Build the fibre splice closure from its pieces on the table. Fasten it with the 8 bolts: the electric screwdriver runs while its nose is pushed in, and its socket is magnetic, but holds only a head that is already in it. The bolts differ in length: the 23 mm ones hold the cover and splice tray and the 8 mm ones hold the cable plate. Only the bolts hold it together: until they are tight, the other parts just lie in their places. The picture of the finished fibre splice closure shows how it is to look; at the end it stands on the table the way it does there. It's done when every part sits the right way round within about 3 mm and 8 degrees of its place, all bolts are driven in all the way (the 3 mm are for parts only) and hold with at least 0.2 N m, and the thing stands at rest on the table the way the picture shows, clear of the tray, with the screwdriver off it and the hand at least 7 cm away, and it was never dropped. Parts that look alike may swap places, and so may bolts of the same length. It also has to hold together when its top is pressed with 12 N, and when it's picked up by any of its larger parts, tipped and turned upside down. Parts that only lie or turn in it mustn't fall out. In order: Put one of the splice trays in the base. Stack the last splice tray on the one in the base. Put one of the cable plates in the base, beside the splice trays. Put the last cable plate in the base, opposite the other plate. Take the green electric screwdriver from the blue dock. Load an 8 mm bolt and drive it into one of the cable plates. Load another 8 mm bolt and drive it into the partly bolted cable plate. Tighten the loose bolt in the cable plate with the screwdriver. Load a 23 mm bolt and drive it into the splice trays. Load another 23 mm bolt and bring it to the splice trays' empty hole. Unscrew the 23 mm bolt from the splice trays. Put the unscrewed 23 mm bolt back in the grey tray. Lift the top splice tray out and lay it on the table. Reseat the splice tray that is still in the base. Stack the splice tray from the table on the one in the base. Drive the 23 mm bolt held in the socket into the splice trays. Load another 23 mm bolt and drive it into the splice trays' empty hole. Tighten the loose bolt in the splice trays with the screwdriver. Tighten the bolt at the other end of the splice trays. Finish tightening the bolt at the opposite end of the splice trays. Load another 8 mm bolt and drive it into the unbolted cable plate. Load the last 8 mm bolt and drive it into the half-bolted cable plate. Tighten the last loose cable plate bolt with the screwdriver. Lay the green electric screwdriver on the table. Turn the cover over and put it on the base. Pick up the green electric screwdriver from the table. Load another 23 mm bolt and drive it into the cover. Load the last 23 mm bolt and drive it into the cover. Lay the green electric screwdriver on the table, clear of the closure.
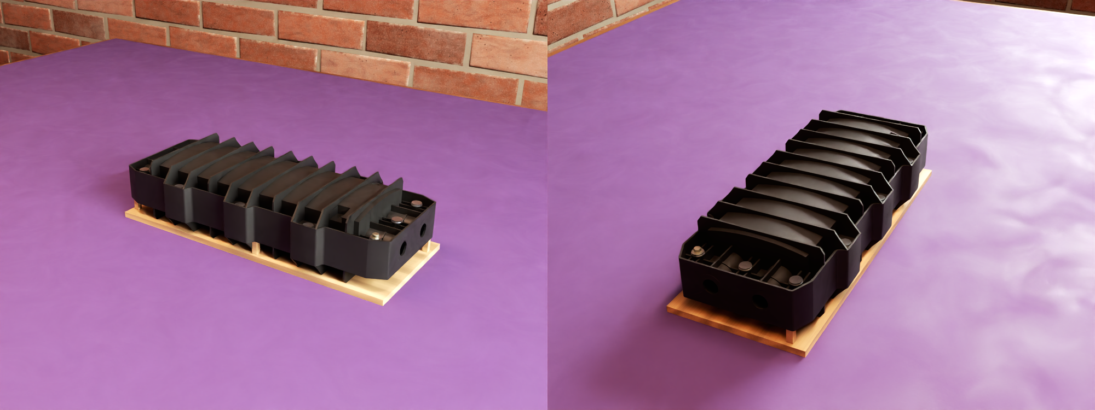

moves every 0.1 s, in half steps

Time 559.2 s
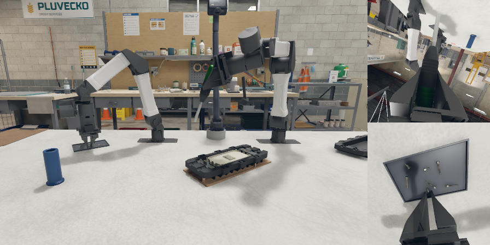C513 R393571460497600497581504558015 L520504431410527533471517406036

R506444494496496500495
R498434496
R492436498494498506500
R490444500494498506500
R490466500
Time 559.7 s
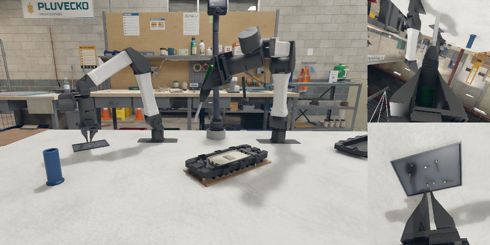C513 R393565460497600497581505559009 L520504431410527533471517406036

R494498506500498500500
R496518508502498498503
R498520506502498498503
R500520506502498496496
hold
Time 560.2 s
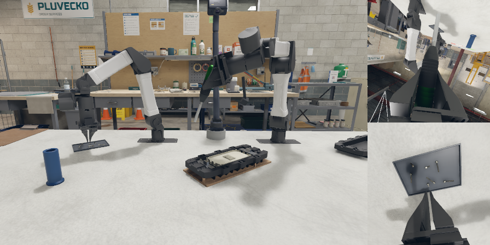C513 R392564461496600497581505559007 L520504431410527533471517406036

hold
hold
hold
hold
hold
hold
hold
hold
hold
hold
hold
hold
hold
hold
hold
hold
hold
hold
hold
hold
hold
hold
hold
hold
R500516504
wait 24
R496522500500496500500
R492530494498492500500
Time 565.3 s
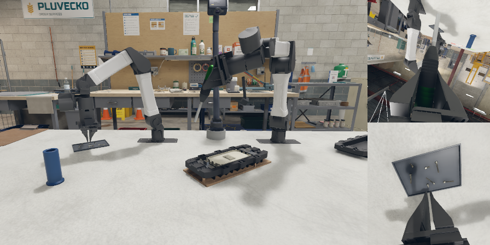C513 R392565461496600497581505559007 L520504431410527533471517406036

R490540494496490502500
R494550494496490500500
R498554498
R502550500498494498500
R502542500498496496500
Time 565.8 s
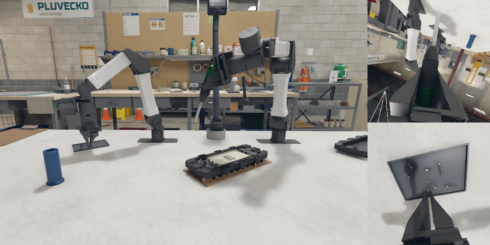C513 R392570461496600497579505561007 L520504431410527533471517406036

R504534500
R502528500498498496500
R504524500
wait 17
R504522500500498496497
hold
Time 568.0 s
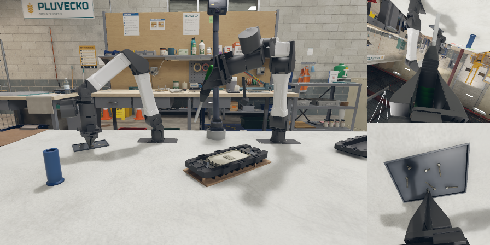C513 R392571461497600497579505562001 L520504431410527533471517406036

R500500500500500500500 L500500500500500500500
hold
R500500500500500500497
hold
hold
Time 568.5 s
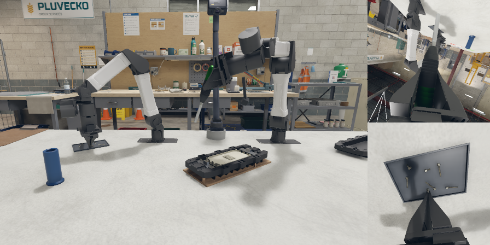C513 R392571461496600497579505562001 L521505431410528532472517406036

R500502500500500500505
hold
hold
hold
hold
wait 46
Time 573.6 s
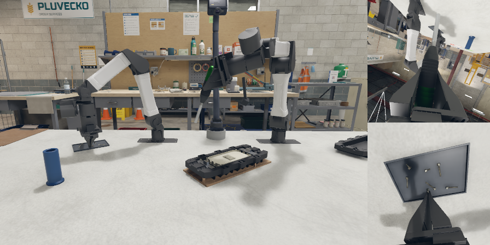C513 R392571461496600497579505562002 L521506431410529532472518406036

hold
hold
hold
hold
hold
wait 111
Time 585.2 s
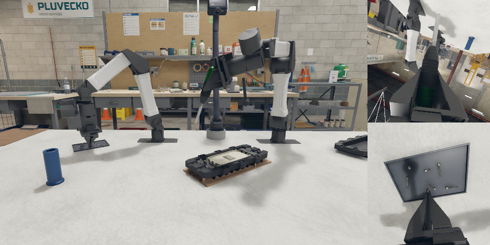C513 R392571461496600497579505562002 L521506431410529532472518406036

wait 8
R502494498498500500500 L500466500492500510500
R508480494496502498500 L500428498482500520500
R512468494 L502404496476498524500
R516454494496502496500 L504392494472496525500
R516440496 L506384492469494527500
R510426492 L508380492
R502424490494502504500 L510380492469496527500
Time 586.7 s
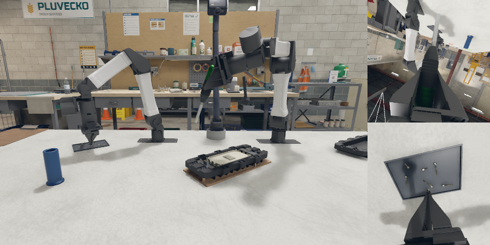C513 R394567461498600497578503562002 L521504430409529530474516405036

R496432488492502506500
R494446488 L508400496474498526500
hold
R500470492
hold
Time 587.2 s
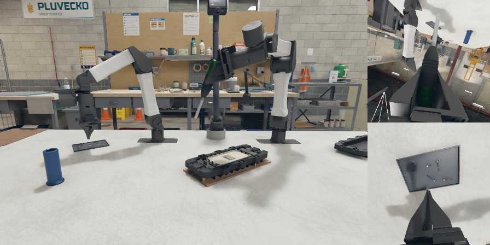C513 R393561460496600496578506562002 L522500429408527528475513404036

hold
hold
hold
hold
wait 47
R504482492494504502500
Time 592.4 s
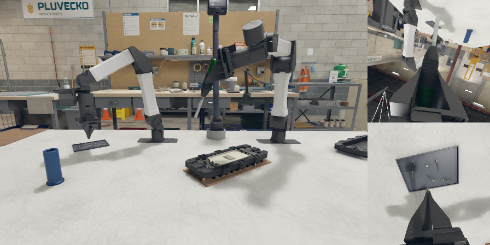C513 R393561460497600496578505562002 L522499429408527528475512404036

R526494488492516494500
R552504483488530486500
R581508467484548478500
R609510454483562470500
R635510440483574462500
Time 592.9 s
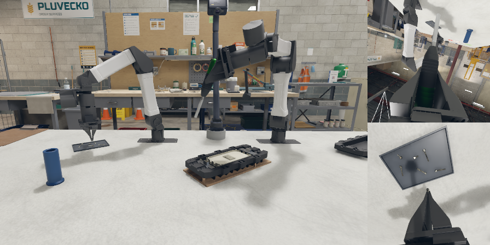C513 R400562456502600490588502547002 L522499429408527528475512404036

R651506433483582458500
R661502433487584454500
R667498439491584450500
R665492445497582446500
R665486449503582444500
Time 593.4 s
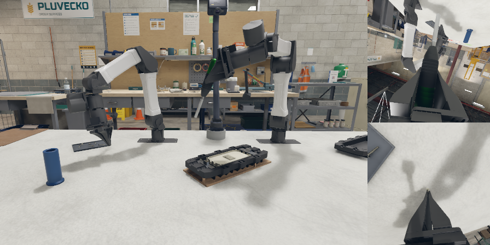C513 R425564444520596480598482510002 L522499429408527528475512404036

R667478453509580442500
R669472459515580440500
R671466465521578440500
R671460469527578438500
R673454473535578437500
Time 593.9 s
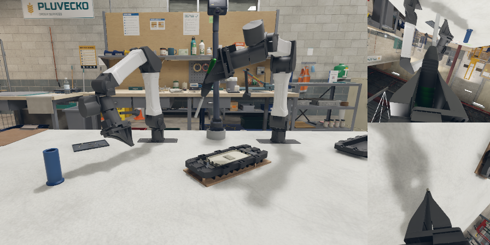C513 R452561437540589477584455471002 L522499429408527527475512404036

R672448475541578435500
R668442481551578433500
R662436487557578433500
R654432491567576433500
R648430497575574433500
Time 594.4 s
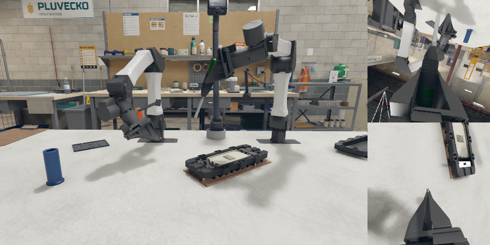C513 R480553434561577482548446431002 L522499429408527527475512404036

R642430501585572436500
R634432506593568438500
R622436512599562444500
R610438518601554450500
R594444522593544458500
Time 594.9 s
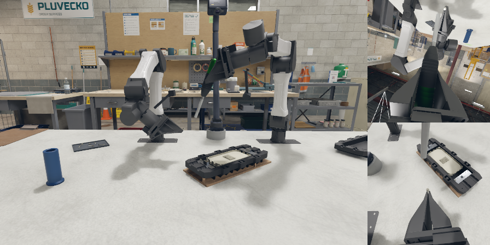C513 R502544437579562495510480402002 L522499429408527527475512404036

R578450525583534467500
R560450519558522477500
R544450511536512485500
R530456507518506490500
R518464502506502494500
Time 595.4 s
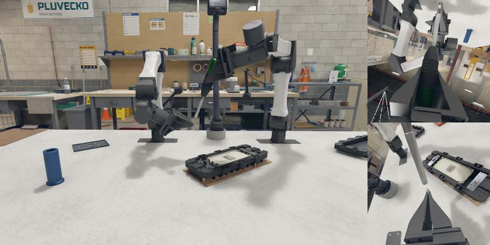C513 R512538439584554504501506400002 L522499429408527527475512404036

hold
R506474498
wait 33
R504478500498500498500
R502480500498498500500
R502478502
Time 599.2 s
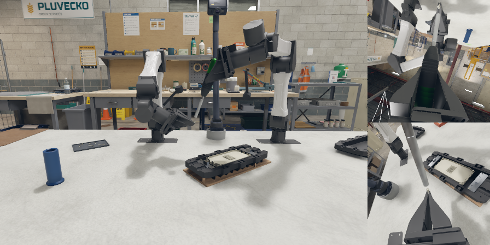C513 R512537439584553504500506400002 L522499429408527527475512404036

R502474502
R502472502
R504470500496498500500
R504470498494498500500
R502472498
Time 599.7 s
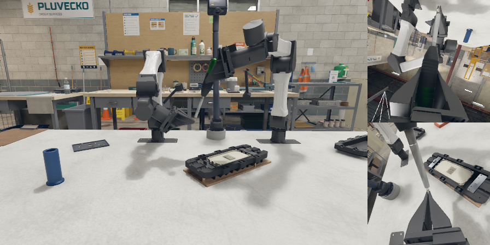C513 R512535439584553504501506400002 L522499429408527527475512404036

R502476498494498500500
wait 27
R502484500
R500492498500502500500
R498498496504504502500
R498500498
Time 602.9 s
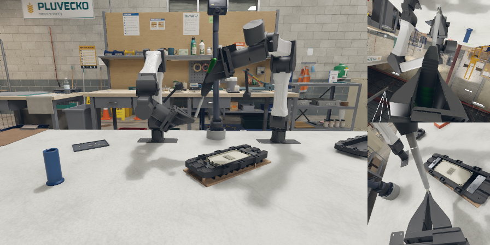C513 R512535439584553504500506400002 L522499429408527527475512404036

R498500500500500502500
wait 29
R500494502500500498500 L502438502484500516500
R502486500498500494500 L500458500492496510500
L500466502494498508500
R502492500498500496500 L500464506492502510500
R500496502498500500500 L500462508490506514500
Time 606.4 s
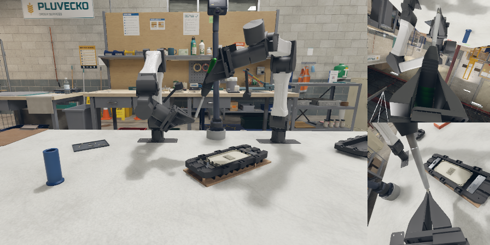C513 R512534439585553503500506400002 L522499429408527527476513404036

L500460508
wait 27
R502492500498500498500
R504488500498500494500 L500462508
R504484498498500492500
R504480498498500490500 L500462508490506512500
R506476498498502488500 L500468510
R506470496496502486500 L500476510494504508500
R508462494494502482500 L500486508496504506500
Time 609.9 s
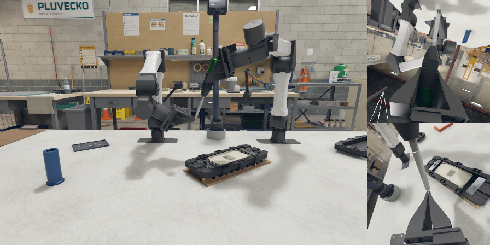C513 R512533438586551503500506400002 L522499429408527527476513404036

R508454492494502478500 L500496508498504502500
R510440490493502470500 L500508508502502498500
R514424488491502462500 L502522510506502494500
R514410488489502456500 L502532510508500490500
R516398486489502450500 L502542510510500488500
R514396486489502448500 L502544510512500488500
R514400488489502450500 L502542510
R512426490491502464500 L502526508506500494500
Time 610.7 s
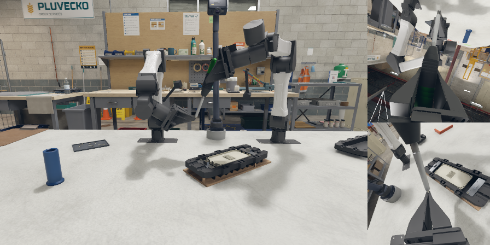C513 R513532438587549503500506400002 L522500429408528527475513404036

R508458494494502482500 L500506506502502500500
R504476496496500490500 L500494504498502502500
R502484498496500494500 L500486504496502506500
R502484498498500494500 L500484504
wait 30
R504482498496500494514
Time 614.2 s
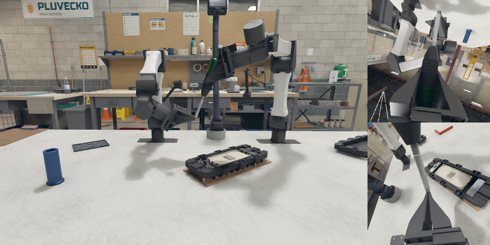C513 R513532438587549503500506400002 L522499429408527527475513404036

R504482498496500494508
hold
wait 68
R500488500498500496500 L498480506494504506500
R494496504498498502500 L498472508492504510500
R484504508498494506500 L498464508490506512500
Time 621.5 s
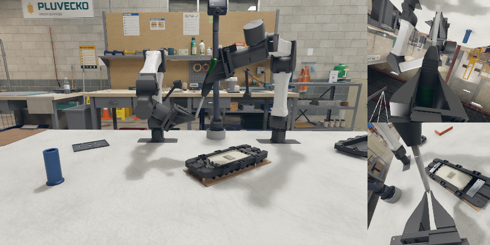C513 R513532438588548503500506400009 L522499429408527527475513404036

R474510510494490510500 L500462508
R462520503488486516503
R452534485474482524503 L500464508
R453548461455474531497 L500470502490502510500
R461566427431464541500 L498486482488498504500
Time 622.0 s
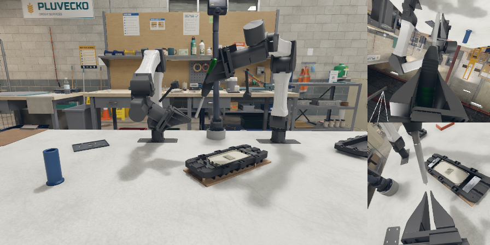C513 R507535437584554503505498400008 L522499429408527527475513404036

R474578394411456550497 L499502458486490496500
R488584362397452554500 L497518432484484488500
R503582340391450556500 L498532404482478480500
R517572328393452554500 L502542376478472474500
R525560322397458550500 L511548360475470470500
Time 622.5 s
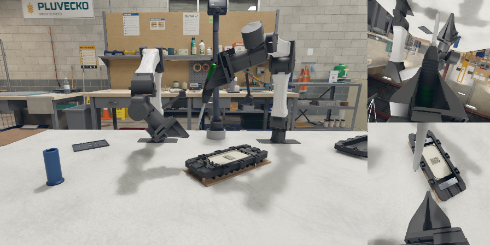C513 R507547419568573492535459415001 L521506420409537519485513402036

R531548329405464544500 L517552356473470469500
R535540345417470537500 L519552360473472471500
R534536373434476527500 L516550372472478475500
R530538407452482519500 L510546386472482481500
R519546450474488514500 L500544406474488492500
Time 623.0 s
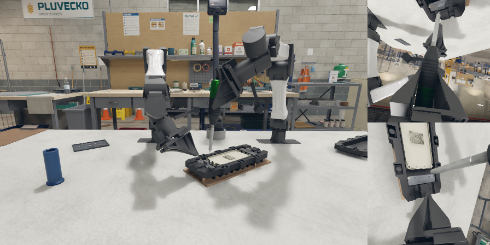C513 R513554398557578473556439444001 L523518399416554502502506400036

R508552484490492510500 L493528432476494502500
R502548496496496506500 L491482460474498512500
R500544502500498504500 L488446478472500519500
R500544506502498504500 L490436488
R500542506 L492426492476502518500
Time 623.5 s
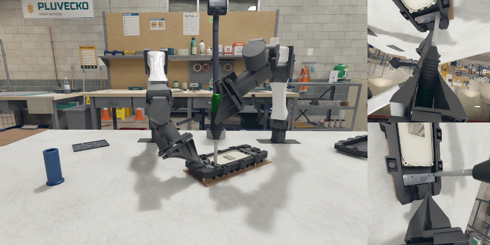C513 R515559396556578471560438449001 L525528392419559497506503400036

R500538506502498504500 L494420496
R500534506
R500532506502498504500
R500534508504498506500
R496542512506498508500
R490552518510498512500
R484562524512500516500
R481568528514500518500
R479570528516500518500
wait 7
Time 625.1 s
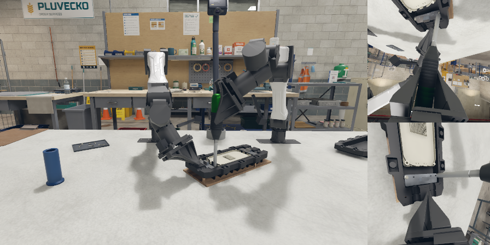C513 R514561396555578471560439449000 L524528393419558496506502400036

hold
hold
hold
hold
R481566528
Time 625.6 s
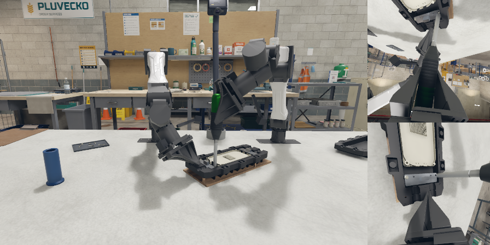C513 R514561396555578471560439449000 L524528393419558496506502400036

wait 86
L494424494480500516500
L494438492486498514500
L494450490492494510500
L492452490492498512500
R481566528516500518500 L490448494488502514500
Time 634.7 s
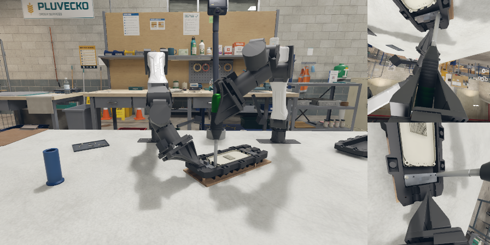C513 R514561396555578471560439449000 L525528393419559496507503400036

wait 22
L488446494
hold
hold
hold
hold
hold
hold
hold
hold
hold
hold
hold
hold
hold
hold
hold
hold
hold
hold
hold
hold
hold
L490432496484504516500
L494412500480504518500
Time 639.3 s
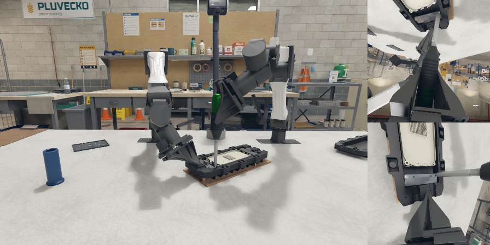C513 R515561396555578471560439449000 L525528393419559496507503400036

L494404502478504520500
L494406502
L494408502480504520500
hold
hold
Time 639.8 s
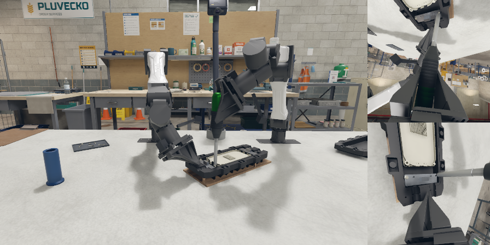C513 R515561396555578471560439449000 L525527393419558496507502400036

hold
hold
hold
hold
hold
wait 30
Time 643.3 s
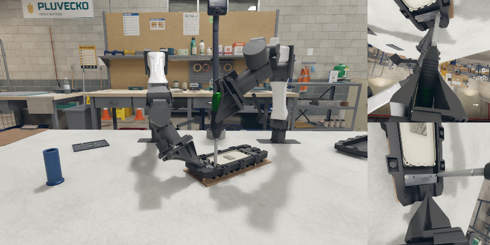C513 R515561396555578471560439449000 L525527393419558496507502400036

hold
L490422502482508518500
L484434504484514520500
L484442502
L486446498482512516500
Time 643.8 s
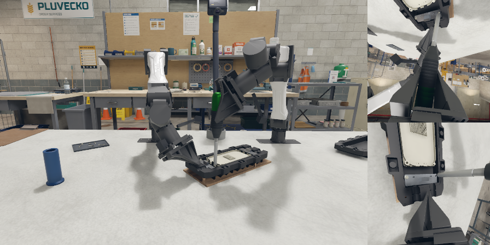C513 R515561396555578471560439449000 L525527393419558496506502400036

L488448494482508514500
hold
hold
hold
hold
hold
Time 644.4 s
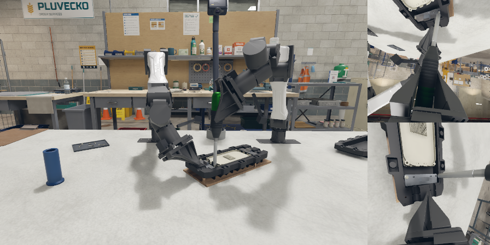C513 R515561396555578471560439449000 L525527393418558497504501400036

hold
hold
hold
hold
hold
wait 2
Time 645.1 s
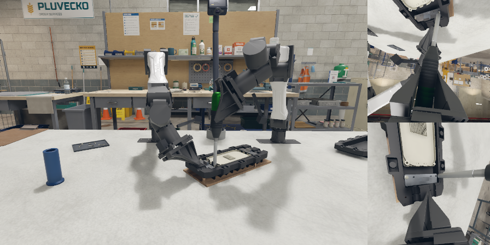C513 R515561396555578471560439449000 L525527393418558497504501400036

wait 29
L490450492
L488466492490504512500
L486488490494504510500
L486498488496504508500
L486502488498504508500
L486508490498504506500
L488510490500502504500
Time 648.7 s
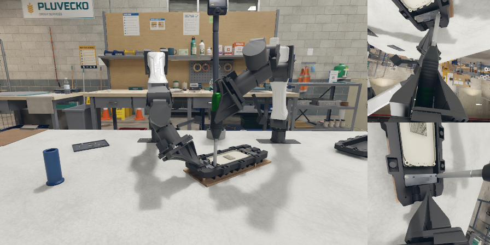C513 R515561396555578471560438449000 L525528393419558497504502400036

L488508492
L490508494500502504500
L492508494500502504500
L492512494502502502500
L494512494
hold
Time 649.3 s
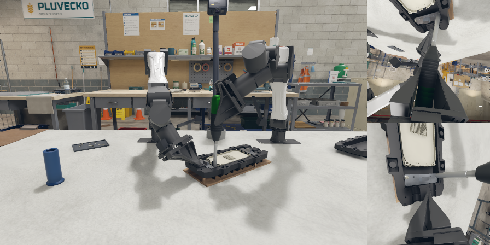C513 R515561396555578471560438449000 L524530393419559498504502400036

hold
hold
hold
hold
hold
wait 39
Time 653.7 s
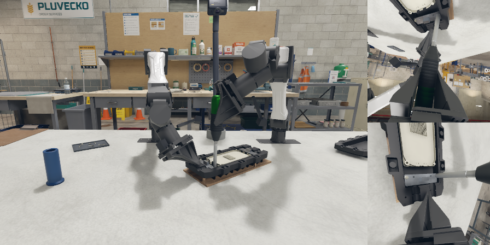C513 R515561396555578471560438449000 L524530393419559498504503400036

L494512494
L496524496504500498500
L502540500508500494500
L512562508516498486500
L524584518524494478500
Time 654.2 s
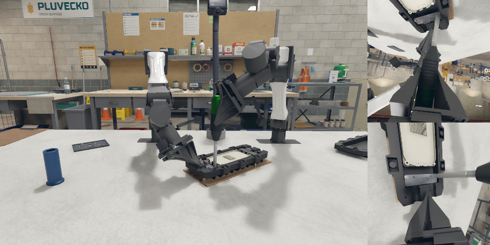C513 R515561396555578471560438449000 L524530393419559498504503400036

L534602527533492473500
L541616535539492467500
L543620537541490465500
L543618537
hold
